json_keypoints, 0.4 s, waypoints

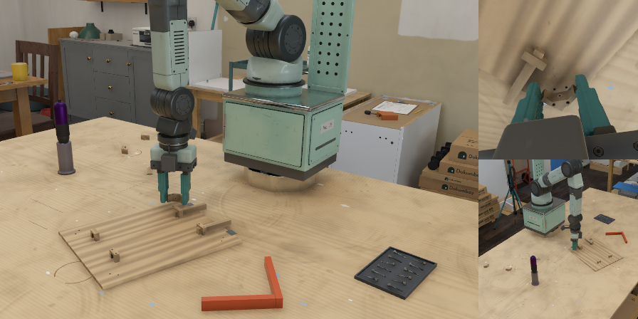R 329 -87 36, 0 0 -100, 44 -90 0, 40. Camera 1094 614 485, -78 -53 -33, -57 82 2
{"arm": {"points": [328.5, -87.7, 156.4, 315.5, -60.5, 36.5, 341.8, -114.2, 36.3]}}

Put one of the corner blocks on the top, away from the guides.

{"arm": {"points": [328.6, -87.7, 146.7, 317.1, -63.3, 26.7, 340.6, -111.4, 26.6]}}
